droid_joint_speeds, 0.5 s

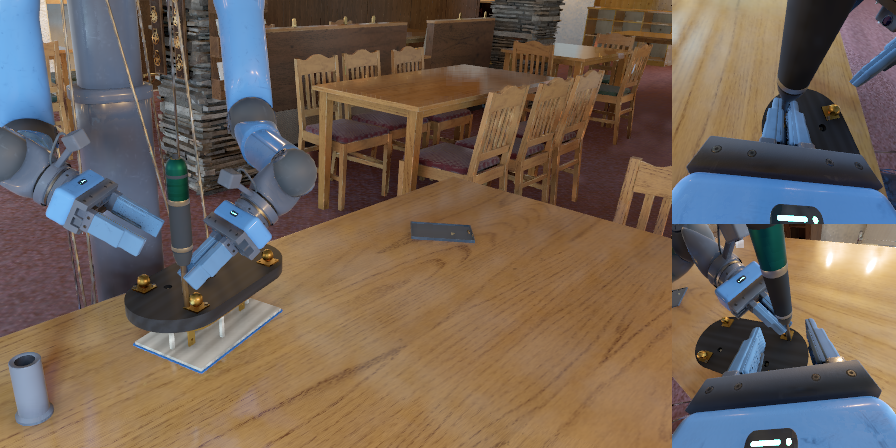R joints 16 -10 117 55 -76 118, 488 -148 217, 59 65 -47, 74 -67 0, 58. L joints -17 15 80 52 -76 107, 524 -95 152, 6 -82 -57, -100 -7 1, 9. Torso joints 724. Base. Camera 1291 -403 573, -74 55 -38, 58 81 3

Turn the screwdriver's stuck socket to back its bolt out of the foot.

[-0.01, 0.00, 0.03, -0.02, -0.01, 0.04, 0.38, 0.00, 0.00, 0.00, 0.00, 0.00, 0.00, 1.00, 0.000, 0.000, 0.000, 0.000]
